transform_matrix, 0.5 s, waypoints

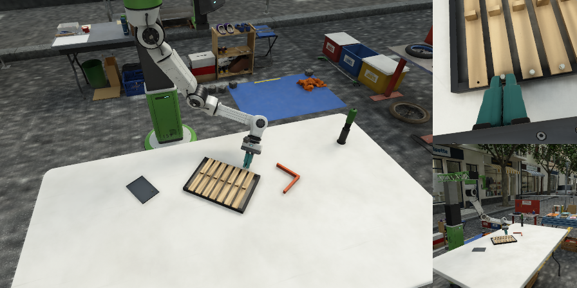R 608 348 43, 49 -42 -77, -65 -76 0, 6. Base. Camera 1449 8 1032, -71 16 -68, 24 97 -3
matrix: 0.585 -0.648 0.488 0.608 -0.495 -0.762 -0.418 0.348 0.643 0.002 -0.766 0.043; gripper: 0.006
base: 0.000 0.000 0.000

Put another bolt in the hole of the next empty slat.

matrix: 0.584 -0.647 0.490 0.610 -0.495 -0.762 -0.417 0.347 0.643 0.002 -0.766 0.040; gripper: 0.000
